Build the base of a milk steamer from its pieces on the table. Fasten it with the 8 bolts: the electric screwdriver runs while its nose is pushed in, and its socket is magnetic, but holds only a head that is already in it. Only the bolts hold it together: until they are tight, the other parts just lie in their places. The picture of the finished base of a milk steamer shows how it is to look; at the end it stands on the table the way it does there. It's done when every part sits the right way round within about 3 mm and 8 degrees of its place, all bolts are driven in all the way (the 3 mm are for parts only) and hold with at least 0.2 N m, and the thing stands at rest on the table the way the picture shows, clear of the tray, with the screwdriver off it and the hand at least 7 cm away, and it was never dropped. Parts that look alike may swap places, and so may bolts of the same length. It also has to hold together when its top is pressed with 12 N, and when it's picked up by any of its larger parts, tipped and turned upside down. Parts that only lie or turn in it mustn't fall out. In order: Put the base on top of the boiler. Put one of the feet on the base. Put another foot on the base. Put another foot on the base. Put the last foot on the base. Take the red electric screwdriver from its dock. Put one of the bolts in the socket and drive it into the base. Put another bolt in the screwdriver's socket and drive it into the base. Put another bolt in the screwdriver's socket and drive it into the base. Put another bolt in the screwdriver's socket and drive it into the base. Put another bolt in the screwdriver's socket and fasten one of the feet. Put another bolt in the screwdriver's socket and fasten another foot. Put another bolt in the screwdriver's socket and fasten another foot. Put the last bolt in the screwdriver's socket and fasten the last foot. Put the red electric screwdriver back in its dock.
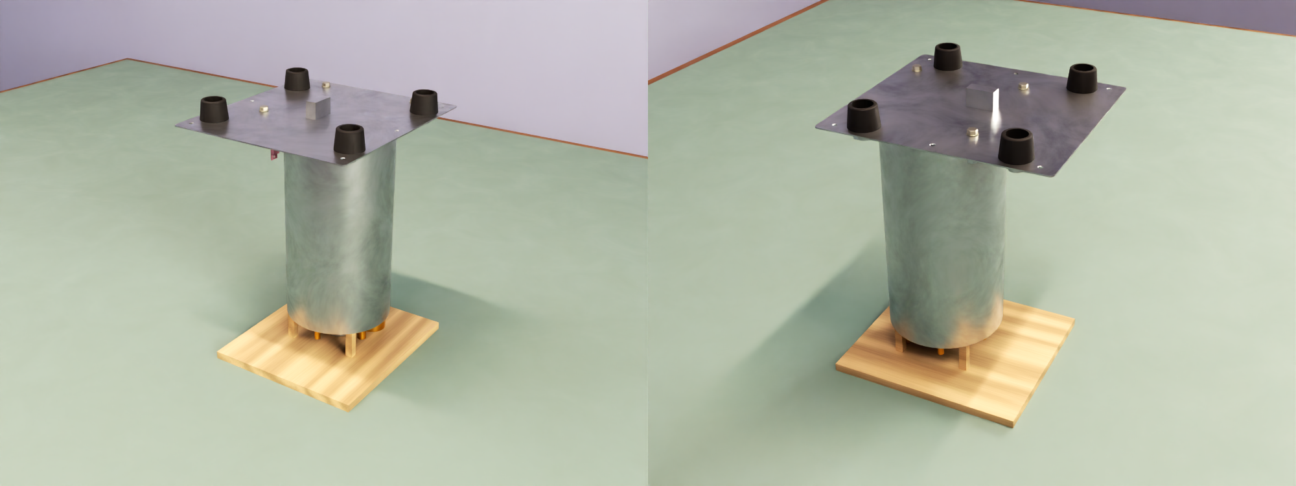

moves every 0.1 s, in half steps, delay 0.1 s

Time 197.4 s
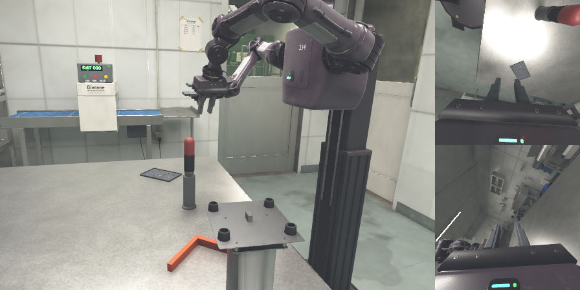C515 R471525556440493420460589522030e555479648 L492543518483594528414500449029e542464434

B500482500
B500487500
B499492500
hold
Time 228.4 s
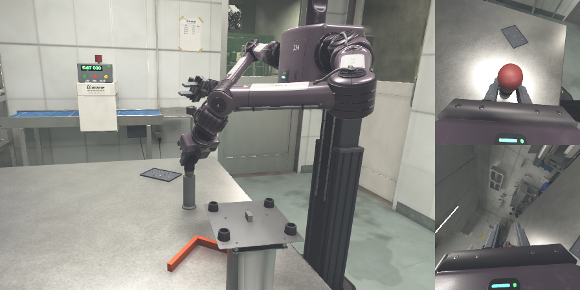C515 R466526561446498416455585526030e551481657 L482576476465575557584499554034e576514410

R451522457541464518500 L502422499
R451524457543464519500 L502416499
R452526459543464517500 L502416500
R461538466541464516479 L508422500
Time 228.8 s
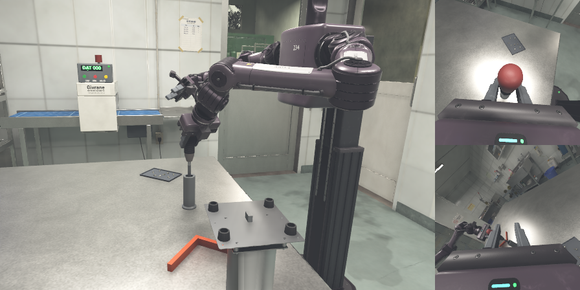C515 R454532552469518407436568535030e542497655 L482560476464575556584500554034e576509409

R474554473543462517500 L519430498
R486570480545462517500 L542454496502498500500
R494578490545462519500 L570484492501496502500
R499584496545462519500 L589508489500496502500
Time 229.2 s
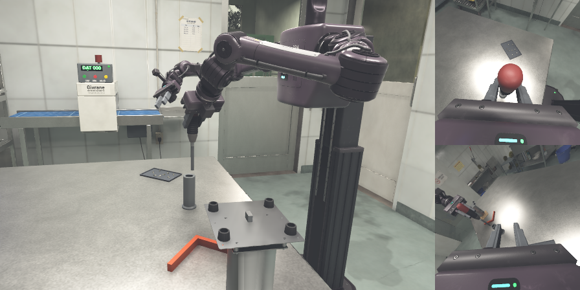C515 R447541546488540409420551533026e524507642 L484547476464574556584500554034e579505407

R501586496545462519500 L595520490500496500500
R497588497545462519500e435476422 L580520491
R492588500544462521500 L555514493500498498500e555478495
R487584501542462521500 L530508495
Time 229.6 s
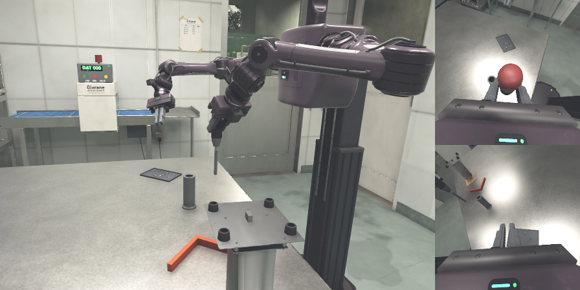C515 R446562544506570429405526518008e509503627 L505550473462574555582500557034e598501402

R489584501543462519500
R491584504545462519500 L504500499
R491580504544462521500
R491580504542464521500
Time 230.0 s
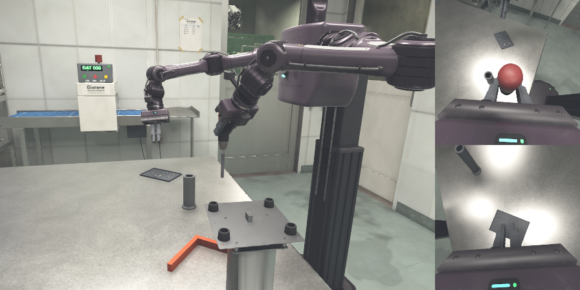C515 R443581545511590458401510495008e499499608 L508551473462575555582500557034e602499402

R489580501540464520500
R489578501537466517500
R491574502532474514500
R498564501520484511500 L501498502501500502500
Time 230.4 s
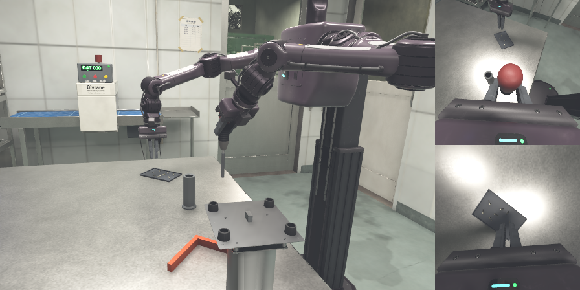C515 R439598545505599490405501469008e496502587 L508551472462575555582500557034e603498402

R504552501509492506500e508534459
R507536506
R505518503
R505506503500500500500
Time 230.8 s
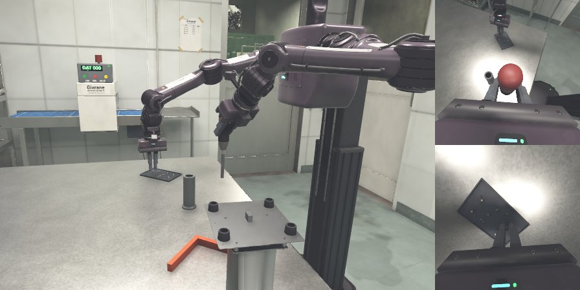C515 R438610545500600500408500461008e498508578 L508551472461574555582500557034e603499402

hold
hold
hold
hold
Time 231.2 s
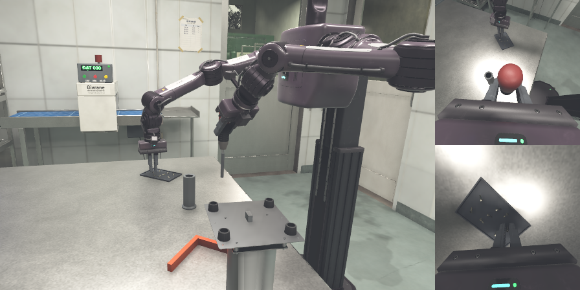C515 R439611545500600500408500461008e498509577 L508551472461574555582500557034e603499402

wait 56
R503502503
R503506503500502500500
R505510503
R505510503498504501500
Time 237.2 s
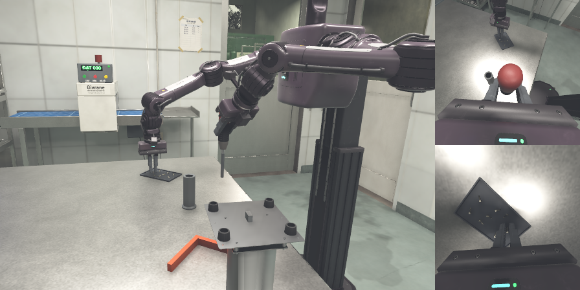C515 R438612545500600500408500462008e498509576 L508551472461574555582500557034e603499402

R507508504
R505506505
hold
hold
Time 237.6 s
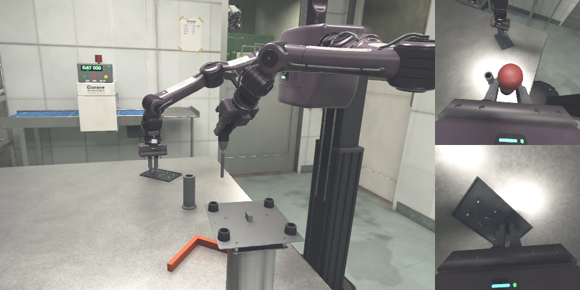C515 R439614545500600499407500463008e499511576 L508551473461574555582500557034e603499402

R505502503500500500492
hold
hold
hold
hold
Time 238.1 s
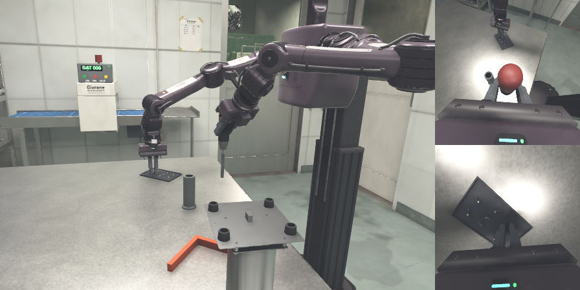C515 R439614545500600499407500463008e499511575 L508551472461574555582500557034e603499402

L501496502
hold
hold
hold
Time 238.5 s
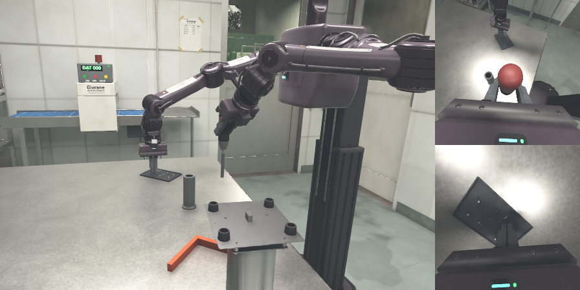C515 R439614545500600499407500463001e499511575 L508551472461574555582500557034e603499402

hold
hold
Re508520483
hold
hold
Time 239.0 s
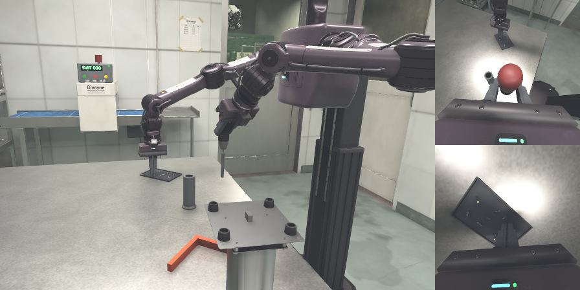C515 R438614545500600499407500463002e499512575 L508551472461574555582500557034e603499402

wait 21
R505500503
R505494503 L502502500
R508486502 L504508501
R511474499500492502500 L504512501498498500500
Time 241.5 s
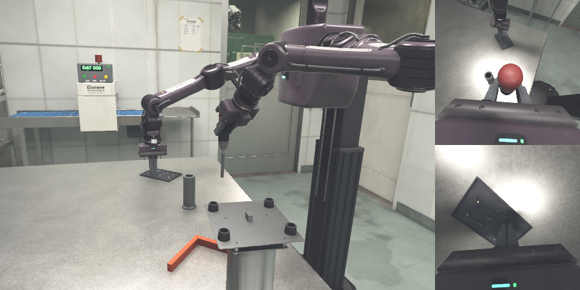C515 R438614545500600499407500463002e499513575 L508552472461574555582500557034e603499402

R514468493497484505500 L502512500
R523476483494470509500 L500508502
R532486471489456512500 L500504502
R538494464488446516500
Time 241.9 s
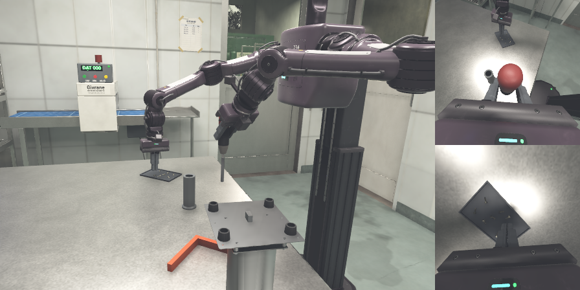C515 R441608543496600497413495451002e498509586 L508555472461574554581500558034e603500402

R541496461487444518500
R543496459487444518500
R544496457485444519500
R544498457485444521500
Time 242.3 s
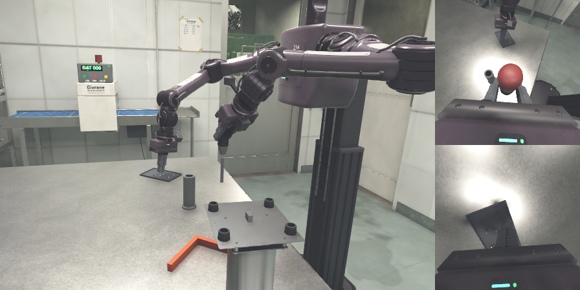C515 R449607534487598485442480421002e498507599 L508555472461574554581500558034e603500402

R545500458486444523500
R546498456486446525500
R548496454483448527500
R551496453483450529500e507502522
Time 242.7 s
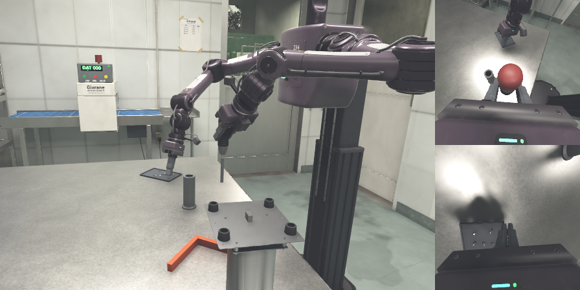C515 R459607524481593468484464408002e500507607 L508555472461574554581500558034e603500402

R551496451482450533500 Le492496498
R554494449479452536500
R556494450479456536500
R557492446480460540500e507518498
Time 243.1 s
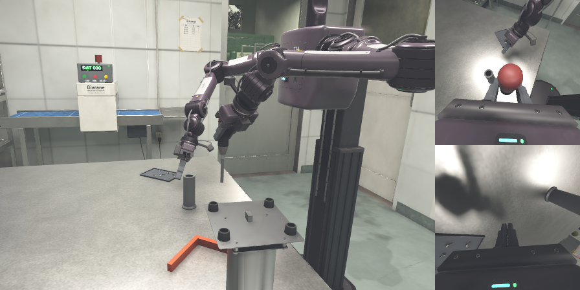C515 R470607513476581447528454416002e502509612 L508555472461575554581500558034e603499402

R562492441479462544500
R565490438478466546500
R567490436478472548500
R570488435477480552500
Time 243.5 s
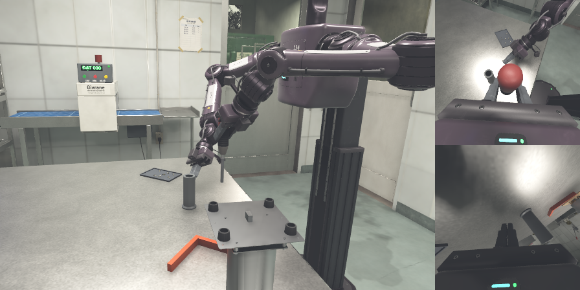C515 R483605500470563428564458436002e504514610 L508555472461575554581500558034e603499402

R574490434478488554500e527584451
R574490432483496551500
R575492430488504549500
R566490434493510544500
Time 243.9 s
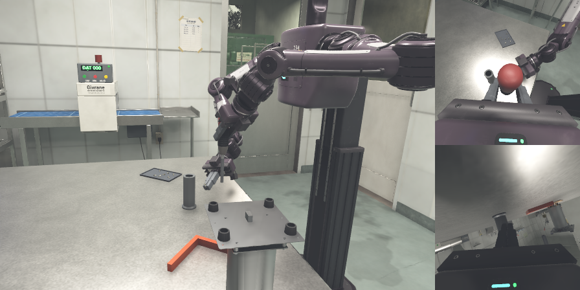C515 R496604487460541418582476448002e509530599 L508555472461575554581500558034e603499402

R553486443495514536500
R533482459497510522500
R513478474499506512500
R499482487
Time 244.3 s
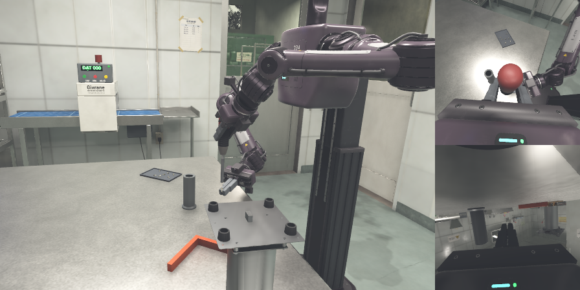C515 R510601472444523420582498443002e518544583 L508555472461574554581500558034e602499402

R499488496
hold
hold
R501498502
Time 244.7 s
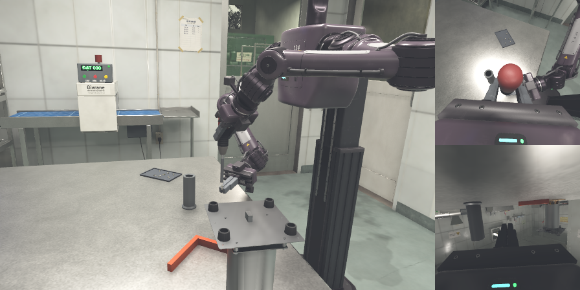C515 R510598470443521421581500442002e518544581 L508555472461574554581500558034e602499402

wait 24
R501496502
R500494502498500500500
R500490500
R500490500
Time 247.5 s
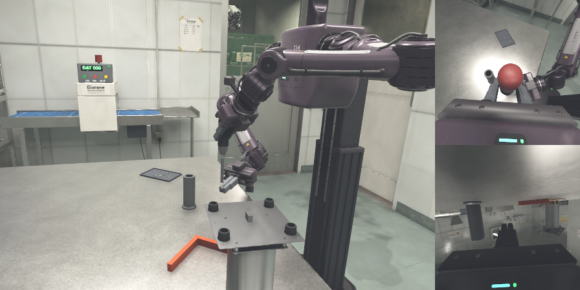C515 R509598470443521421581500442002e518544582 L508555472461574554581500558034e602499402

R500490502
R500490502
R500492502498500501500
R501494502
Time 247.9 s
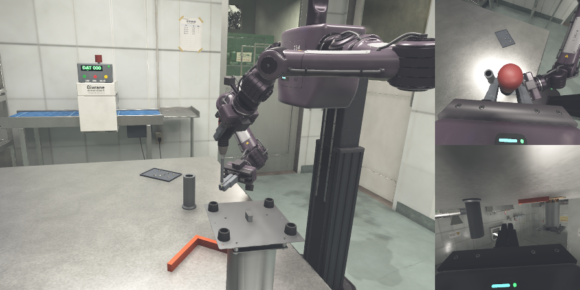C515 R509596470443521420581500442002e517543582 L508555472461574554581500558034e602499402

hold
R502496500
R501494502
R501494502
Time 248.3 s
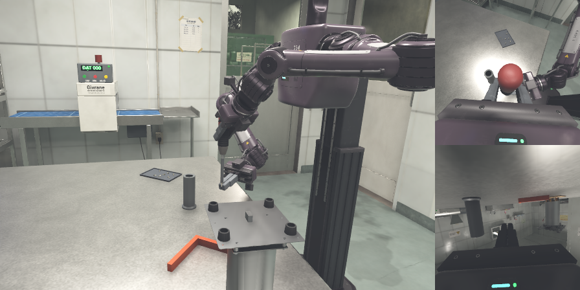C515 R509595470443520420581500442002e518543582 L508555472461574554581500558034e602499402

hold
R501498502500500500500
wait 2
Re539536541
hold
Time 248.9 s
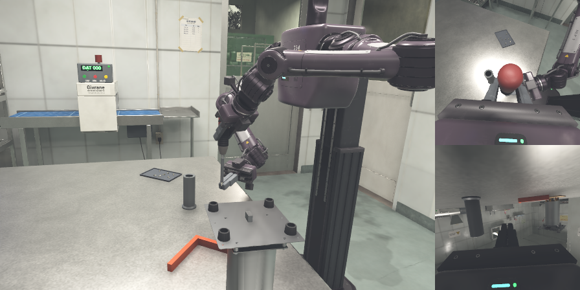C515 R509595470443520420581500442002e517543582 L508555472461574555581500558034e603499402

hold
hold
hold
hold
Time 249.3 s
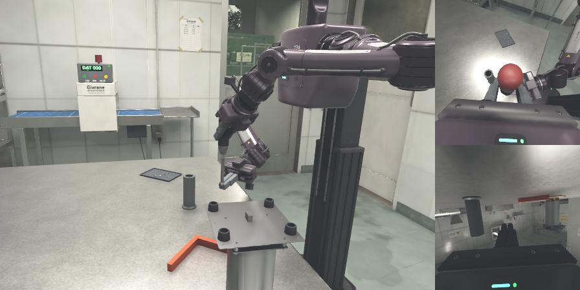C515 R509595470443520420581500442002e522548587 L508555472461574554581500558034e602499402

hold
hold
hold
R500496500500496500500
R500496498500492500500
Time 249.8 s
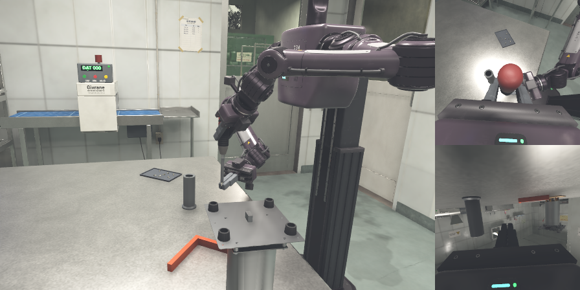C515 R509595470443520420581500442002e522548587 L508555472461575554581500558034e602499402

R500496500500488500500
R503496503500482502500
R503496503498478501500
R501496504498476500500
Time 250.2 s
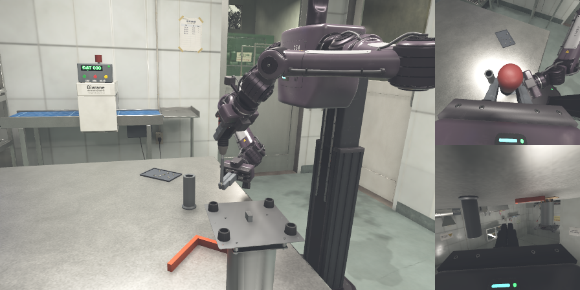C515 R509595470451521416586500450002e519545590 L508555472461574554581500558034e603498402

R501496502500474500500
R500496502500474500500
R500496500498472500500
R502496500500472500500
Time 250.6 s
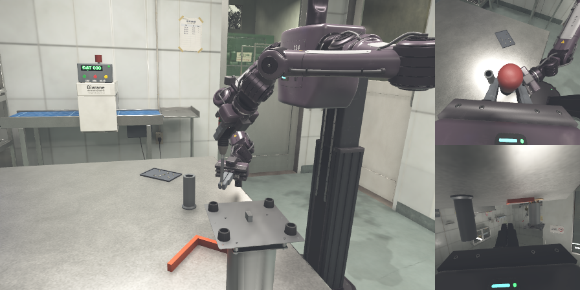C515 R509595470468521408594500467002e513538594 L508555472461574555581500558034e603498402

R501496502500474500500
R501496502498476500500
hold
R501498502500502502500
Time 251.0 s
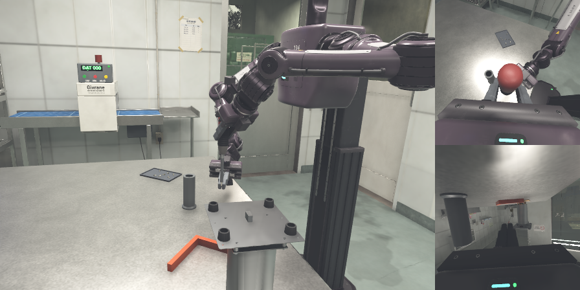C515 R509595470487521403599499487001e509532595 L508555472461574554581501558034e603498402

R501496502500508502500
hold
hold
hold
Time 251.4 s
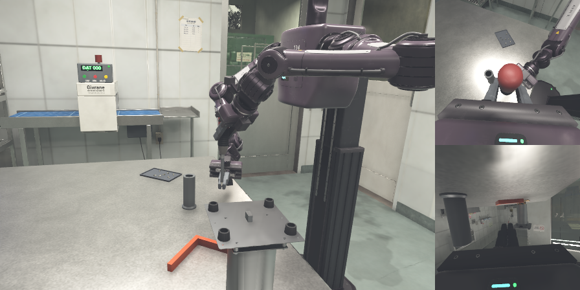C515 R509595470485521403599500485002e509533595 L508555472461574554581500558034e603498402

Re530532528
hold
hold
hold
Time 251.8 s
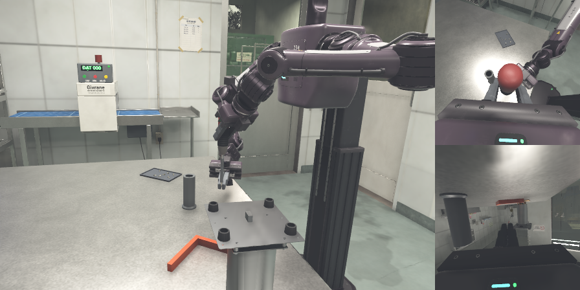C515 R509595470485521403599500485002e513537599 L508555472461574554581500558034e603498402

hold
hold
hold
hold
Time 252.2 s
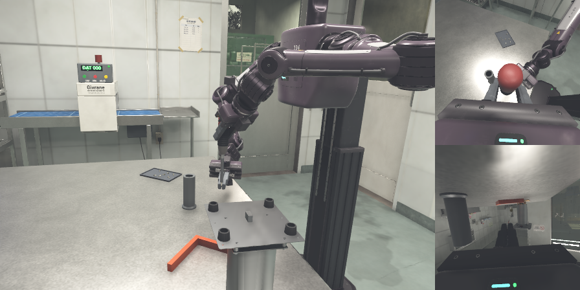C515 R509595470485521403599500485002e513537598 L508555472461574554581500558034e603498402

hold
R501496502498498500500
R501496502500494502500
R500496502500488502500
R500496502498482500500
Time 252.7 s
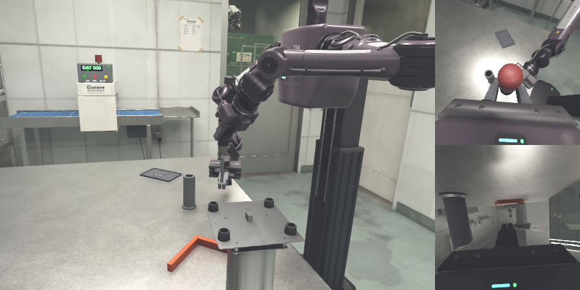C515 R509595470488521403599500488002e513536599 L508555472461574554581500558034e603498402

R501496502498480500500
R501496502500478500500
R501496502500476500500
R501498502500474500500
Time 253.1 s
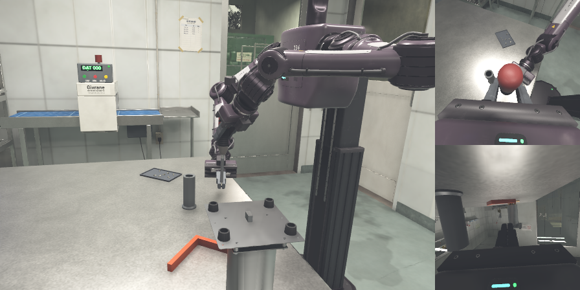C515 R509594470505520402600500505001e510533597 L508555472460574554581501558034e603498402

R501498502500472500500
R501498502500472502500
R501498502500472500500
R501498502500474500500
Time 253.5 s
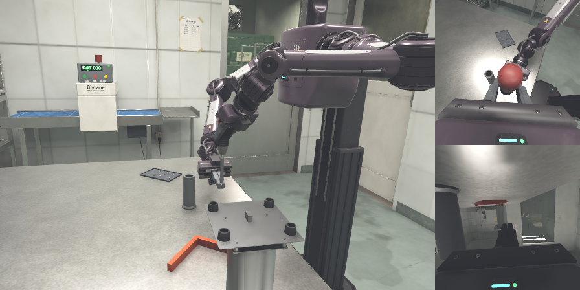C515 R509594470522520405597501523001e506529593 L508555472461574554581501558034e603498402

R501498504500486500500
R501500502500500500500
R501498504500506500500
hold
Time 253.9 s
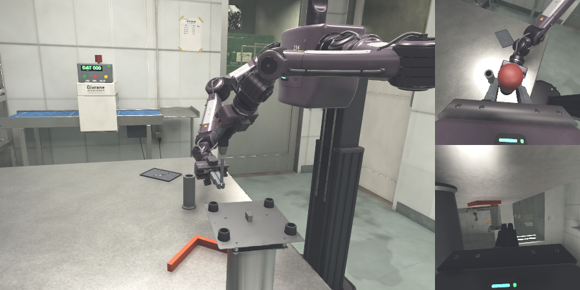C515 R509594470533520408594500533002e505527590 L508555472461574554581500558034e603498402

hold
hold
R502500500500502500500
hold
hold
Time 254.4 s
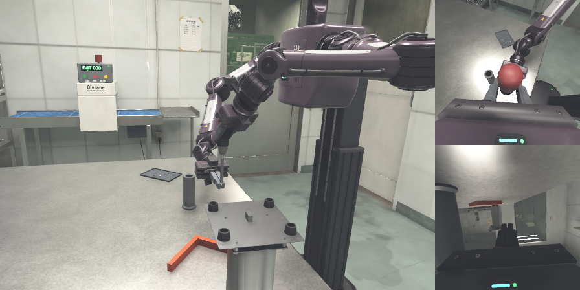C515 R509594470531521407595500532002e505528591 L508555472461574554581500558034e603498402

R499498504e510514509
L503496503500500498500e494510501
hold
hold
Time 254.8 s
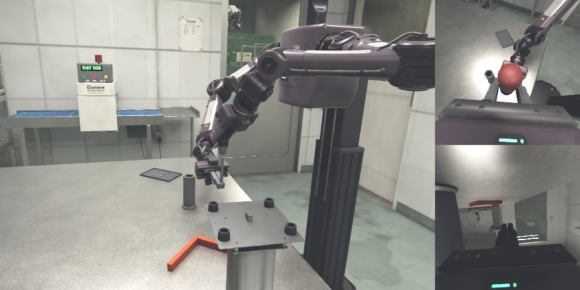C515 R509594470531520407595500532002e507530592 L508555472461574554581500558034e603499402

R500498502
hold
L503498503
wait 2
R501498502500506500500
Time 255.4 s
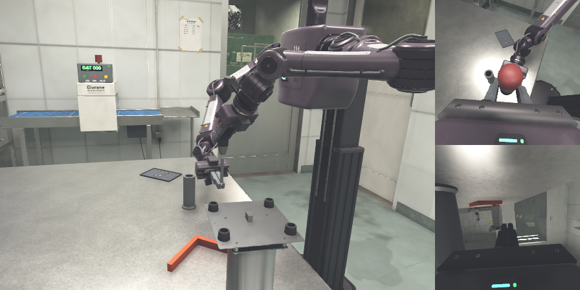C515 R509594470531521407595500532002e506530593 L508555472461574554581500558034e603499402

R501498502500512500500
R501498502500520500500
R501498502498528501500
R500498502498530501500
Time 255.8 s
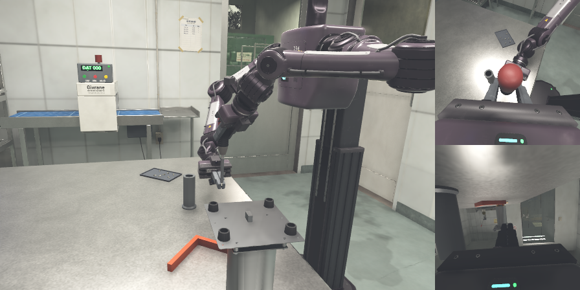C515 R509594470520521404598500521001e508531595 L508555472461574554581500558034e603499402

R500498502500530500500
R500498502500530500500
R501498502500524500500
R501498502
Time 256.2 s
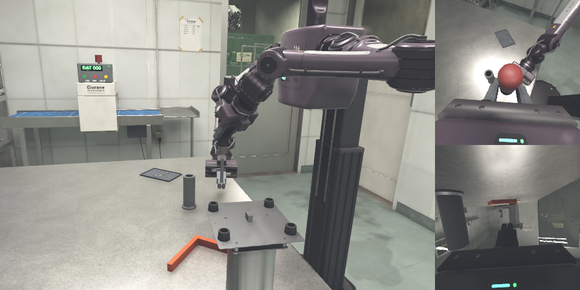C515 R509594470498520402600500498001e512536600 L508555472461574554581500558034e602500402

R500498502498498500500
hold
hold
hold
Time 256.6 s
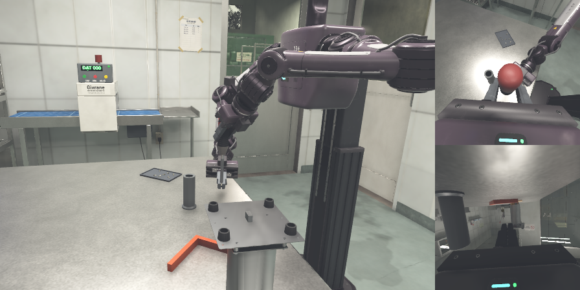C515 R509594470498520402600500497002e513537600 L508555472461574554581500558034e603499402

hold
Re512506503
hold
hold
hold
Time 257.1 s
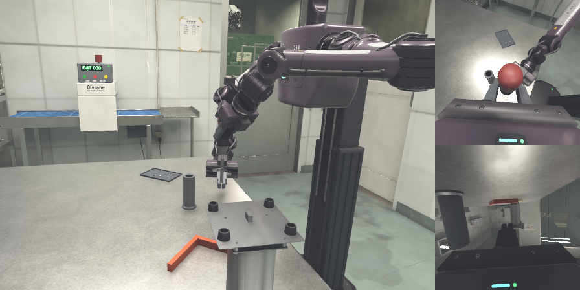C515 R509594470498520402600500498002e514537601 L508555472461574554581500558034e603499402

hold
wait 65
R501496502
hold
R500496502500500500514
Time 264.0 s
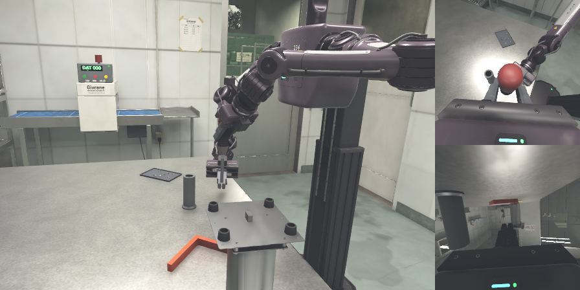C515 R509594470498520402600500497002e514537601 L508555472461574554581500558034e603499402

R500498502500500500508
hold
hold
hold
